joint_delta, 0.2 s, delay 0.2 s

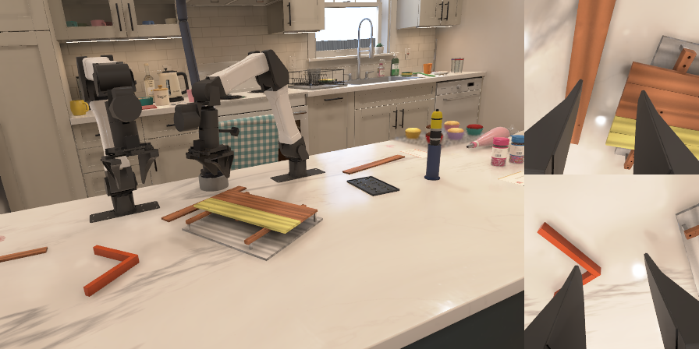R joints 7 -13 109 75 90 -4, 263 -278 148, 15 2 -99, -19 98 -1, 55. L joints 73 18 90 68 90 11, 147 -13 91, 1 -6 -100, 88 47 -2, 49. Camera 1168 -317 412, -88 38 -30, 41 91 -7

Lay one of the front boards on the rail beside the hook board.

R729531460528511491500 L359434550503499482500
